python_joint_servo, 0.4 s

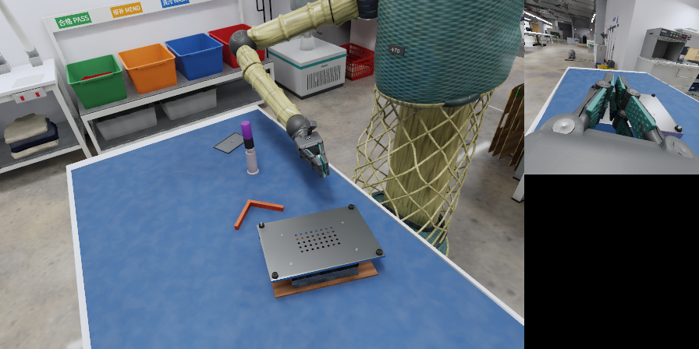R joints 70 44 72 120 105 -24 -33, 616 94 218, 39 92 -3, 91 -39 -15, 6. Torso joints 759. Base. Camera 1187 671 831, -42 -67 -61, -81 59 -9
arm.servo_j([1.218, 0.769, 1.258, 2.087, 1.828, -0.411, -0.579])
arm.gripper.move(0.006)
torso.move(0.759)
base.move(0.000, 0.000, 0.000)

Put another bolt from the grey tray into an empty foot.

arm.servo_j([1.196, 0.724, 1.214, 2.021, 1.877, -0.395, -0.659])
arm.gripper.move(0.000)
torso.move(0.760)
